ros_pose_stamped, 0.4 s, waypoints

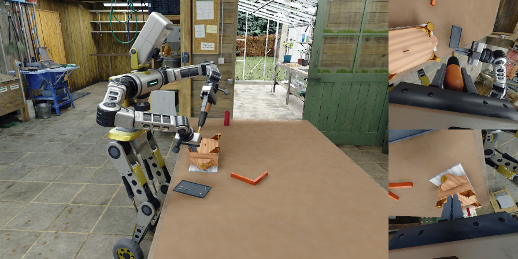R 427 -195 142, 3 64 -77, -100 5 0, 2. L 429 -50 288, -3 -66 -75, -10 -74 66, 34. Base. Camera 850 -1301 646, -34 88 -32, 93 36 0
right_pose: {position: {x: 0.4271, y: -0.1953, z: 0.1424}, orientation: {x: -0.649, y: 0.680, z: 0.236, w: 0.245}}
right_gripper: {position: 0.0016}
left_pose: {position: {x: 0.4293, y: -0.0502, z: 0.2878}, orientation: {x: 0.933, y: -0.051, z: 0.003, w: 0.355}}
left_gripper: {position: 0.0337}
base: {forward: 0.0000, left: 0.0000, turn_left: 0.000}

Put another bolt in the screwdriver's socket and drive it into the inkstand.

right_pose: {position: {x: 0.4219, y: -0.1886, z: 0.1476}, orientation: {x: -0.649, y: 0.680, z: 0.236, w: 0.245}}
right_gripper: {position: 0.0000}
left_pose: {position: {x: 0.4292, y: -0.0500, z: 0.2888}, orientation: {x: 0.933, y: -0.051, z: 0.003, w: 0.357}}
left_gripper: {position: 0.0237}
